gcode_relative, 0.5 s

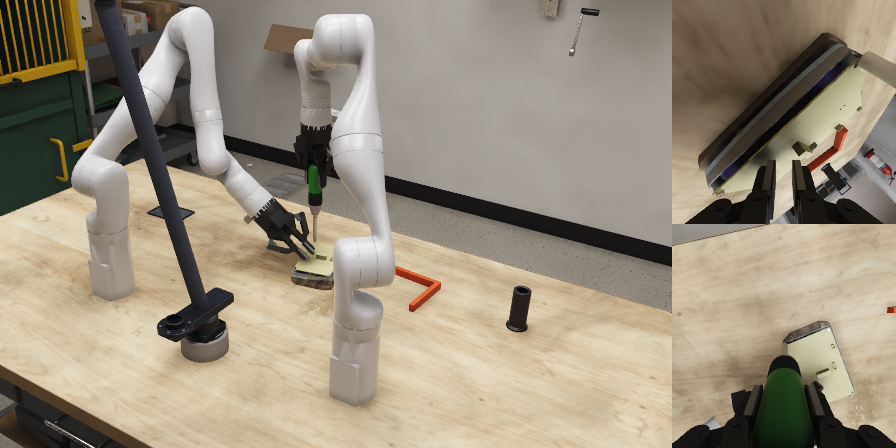R 474 34 221, 2 1 -100, -18 -98 -2, 36. L 380 4 66, 19 -72 -67, 80 -28 53, 14. Camera -912 -861 917, 77 46 -45, 52 -85 2

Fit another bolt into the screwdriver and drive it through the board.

T1 G91 G1 X-0.4 Y-0.2 Z-1.3 A0.0 B0.0 C0.0 S25.8
T2 G91 G1 X0.0 Y0.0 Z0.0 A0.0 B0.0 C0.0 S14.0
